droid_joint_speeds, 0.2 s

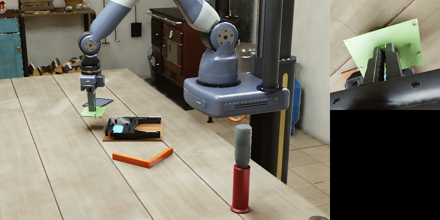R joints 6 49 89 0 42 -161, 518 -51 75, 0 0 -100, -43 -90 0, 6. Torso joints 510. Base. Camera 882 1631 604, -34 -89 -30, -94 35 -1

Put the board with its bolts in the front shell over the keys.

[-0.34, -0.29, 0.56, 0.02, -0.24, 0.17, 0.95, 0.000, 0.000, 0.000, 0.00]
